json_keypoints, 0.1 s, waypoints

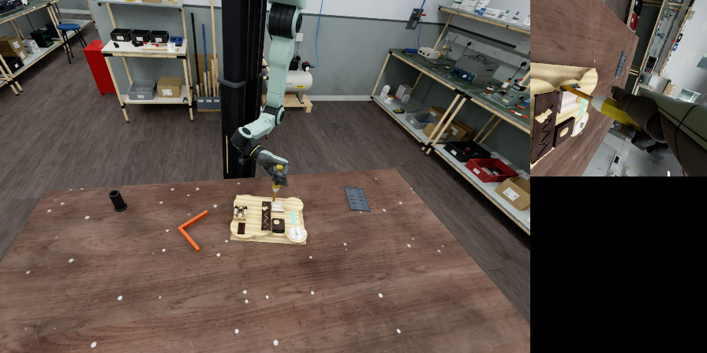R 364 -376 921, 69 -61 -40, 63 77 -10, 0, tips 80 115 95, 29 41 87, 7 39 70, -16 37 60. Base. Camera 618 -985 1592, -35 64 -68, 83 55 9
{"arm": {"points": [281.3, -303.4, 968.1, 357.6, -384.2, 921.6, 370.2, -368.7, 919.6], "thumb": [79.7, 114.6, 94.9], "index": [28.6, 41.2, 86.6], "middle": [6.5, 39.0, 69.6], "ring": [-15.6, 37.0, 59.9]}, "base": [0.0, 0.0, 0.000]}

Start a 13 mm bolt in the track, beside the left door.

{"arm": {"points": [281.4, -304.2, 990.1, 357.7, -384.3, 942.6, 370.1, -368.7, 940.5], "thumb": [78.7, 114.0, 95.6], "index": [28.2, 42.1, 84.2], "middle": [6.4, 42.4, 68.5], "ring": [-15.9, 41.8, 58.5]}, "base": [-0.7, 0.0, -0.001]}
